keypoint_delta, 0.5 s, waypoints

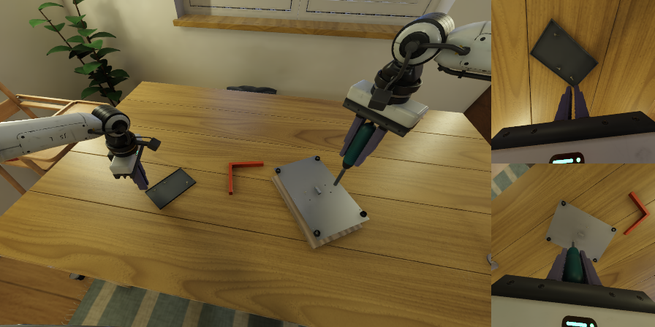R 265 369 341, 0 100 0, -62 0 78, 31. L -336 550 379, -9 100 0, 10 1 -99, 7. Base. Camera 1357, 0 76 65, 100 0 0

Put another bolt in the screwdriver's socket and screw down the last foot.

R499521498482500524519500476 L517514504516501495516501504
